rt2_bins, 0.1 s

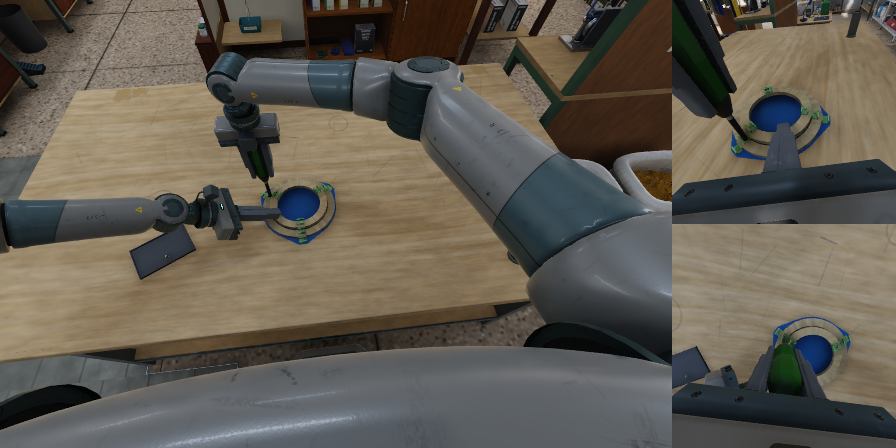R 634 128 130, 2 1 -100, -1 -100 -1, 34. L 560 112 41, 28 -77 -57, -94 -34 0, 0. Camera 122 -5 707, 50 -6 -86, -11 -99 0

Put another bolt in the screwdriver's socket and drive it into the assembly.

0 128 128 128 128 128 128 208 128 128 128 128 128 128 255
